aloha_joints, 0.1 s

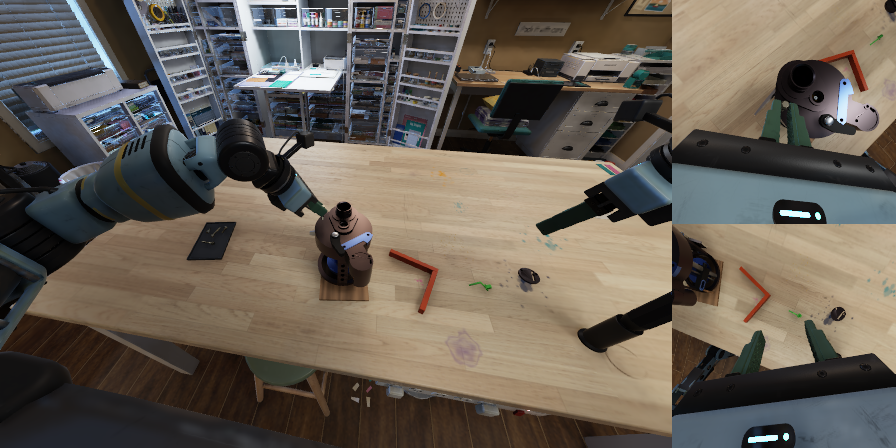R joints 135 64 -88 110 97 -82 12, 520 -295 272, 30 21 -93, 57 -82 0, 56. L joints 107 43 -72 107 76 -67 10, 577 116 189, 38 -44 -81, -78 -62 -3, 11. Torso joints 373. Base. Head 10 45. Camera 207 14 518, 70 12 -70, 17 -99 0
[1.873, 0.751, -1.256, 1.865, 1.326, -1.171, 0.181, 0.10, 2.356, 1.125, -1.530, 1.929, 1.701, -1.423, 0.217, 0.51, 0.373, 0.000, 0.000, 0.000, 0.171, 0.781]

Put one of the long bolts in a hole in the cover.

[1.829, 0.794, -1.238, 1.905, 1.300, -1.091, 0.182, 0.00, 2.357, 1.124, -1.530, 1.928, 1.701, -1.423, 0.217, 0.51, 0.373, 0.000, 0.000, 0.000, 0.170, 0.781]
